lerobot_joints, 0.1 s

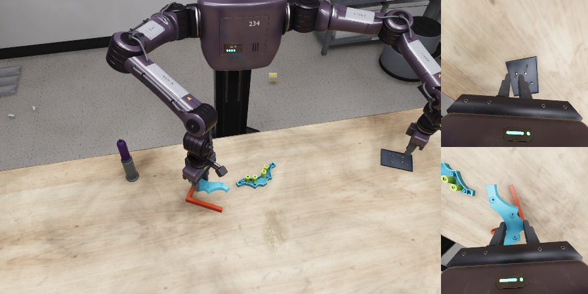R joints 109 30 -121 87 -70 17 95, 543 -182 114, 0 0 -100, 77 -64 0, 37. L joints 93 73 -110 62 -77 10 -48, 437 593 50, -2 -3 -100, 79 -61 0, 16. Torso joints 663. Base. Camera 1183 -183 1108, -62 6 -79, 10 99 0
{"right_j1.pos": 109.2, "right_j2.pos": 30.5, "right_j3.pos": -120.6, "right_j4.pos": 86.9, "right_j5.pos": -70.4, "right_j6.pos": 17.0, "right_j7.pos": 95.0, "right_grip.pos": 34, "left_j1.pos": 93.5, "left_j2.pos": 73.0, "left_j3.pos": -110.1, "left_j4.pos": 61.7, "left_j5.pos": -77.0, "left_j6.pos": 10.0, "left_j7.pos": -48.4, "left_grip.pos": 15, "t1.pos": 662.6, "forward.pos": 0.0, "left.pos": 0.0, "turn_left.pos": 0.0}

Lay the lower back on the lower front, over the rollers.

{"right_j1.pos": 110.4, "right_j2.pos": 25.8, "right_j3.pos": -119.9, "right_j4.pos": 90.4, "right_j5.pos": -69.1, "right_j6.pos": 17.8, "right_j7.pos": 87.6, "right_grip.pos": 25, "left_j1.pos": 94.3, "left_j2.pos": 73.2, "left_j3.pos": -109.9, "left_j4.pos": 62.0, "left_j5.pos": -77.9, "left_j6.pos": 9.7, "left_j7.pos": -48.5, "left_grip.pos": 15, "t1.pos": 657.0, "forward.pos": -0.2, "left.pos": 0.1, "turn_left.pos": 0.0}
